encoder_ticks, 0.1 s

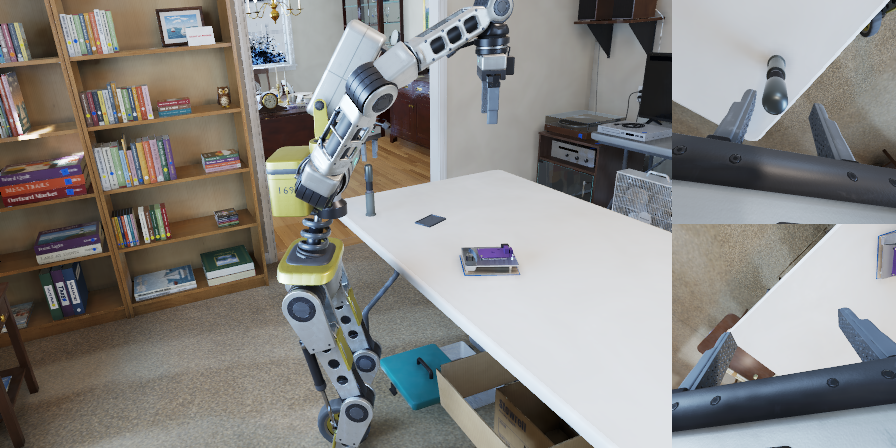R joints 149 23 -128 55 -42 115 -156, 442 -232 1367, 0 1 -100, 0 100 1, 110. L joints 57 121 -83 63 -63 80 -94, 67 733 1027, 1 -4 -100, -56 -83 3, 58. Torso joints 454. Base. Camera 316 -1383 1580, -18 91 -37, 98 16 -8
3748,2310,590,2674,1575,3351,273,110,2692,3424,1100,2763,1336,2961,977,58,454,0,0,2048

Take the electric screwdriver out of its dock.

3748,2310,590,2673,1575,3351,273,110,2687,3424,1094,2743,1324,2944,971,58,454,0,0,2048
